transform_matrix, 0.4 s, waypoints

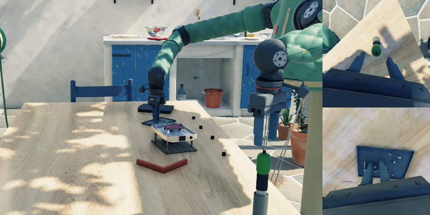R 688 -121 23, 0 0 -100, -45 -89 0, 17. L 534 905 246, 0 0 -100, 77 63 0, 60. Camera 951 1983 593, -13 -96 -24, -99 13 2
right matrix: 0.891 -0.454 -0.002 0.688 -0.454 -0.891 -0.004 -0.121 0.000 0.004 -1.000 0.023; gripper: 0.017
left matrix: -0.635 0.773 -0.004 0.534 0.773 0.635 0.001 0.905 0.003 -0.003 -1.000 0.246; gripper: 0.060

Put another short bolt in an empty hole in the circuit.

right matrix: 0.891 -0.454 0.000 0.689 -0.454 -0.891 -0.003 -0.120 0.001 0.002 -1.000 0.015
left matrix: -0.635 0.772 -0.004 0.534 0.772 0.635 0.001 0.905 0.003 -0.003 -1.000 0.246
